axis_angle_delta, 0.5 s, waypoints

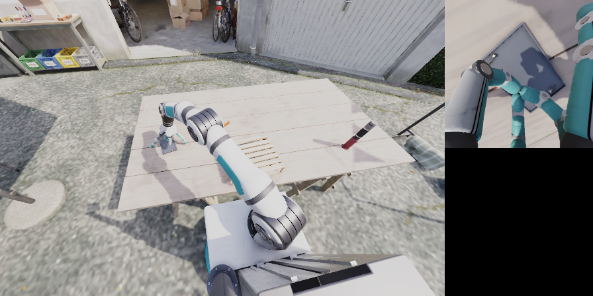R 665 408 804, -6 24 -97, 98 18 -2, 5, tips 0 -10 130, 100 -32 139, 7 8 131, -8 9 131, -100 -32 139. Base. Head -11 55. Camera 15 176 1573, 57 -11 -82, -18 -98 0

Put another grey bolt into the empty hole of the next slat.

position: 0.5 -0.3 -0.1; rotation: 0.01 0.30 -0.95 54.3; gripper: 0.3; thumb: 0.0 0.0 0.0; index: 0.0 0.0 0.0; middle: -0.2 -0.1 -0.1; ring: 0.1 -0.1 -0.1; little: -0.1 0.0 0.0
base: 0.0 0.0 0.0
